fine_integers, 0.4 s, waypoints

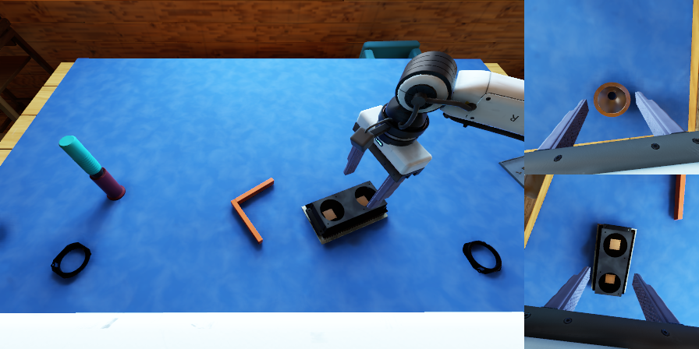R 428 -216 138, 0 0 -100, 93 37 0, 80. L 364 663 43, -1 0 -100, -100 -1 1, 89. Base. Head 0 56. Camera 141 0 605, 56 0 -83, 0 -100 0
42793,-21575,13761,-17646,-25988,-9,8006,36363,66299,4282,22275,-22108,-76,8895,0,0,0,-20,9769

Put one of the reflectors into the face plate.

42796,-21582,13757,-17640,-25970,-6,8006,36417,66265,3671,22273,-22137,-50,8595,-1,10,3,-22,9761
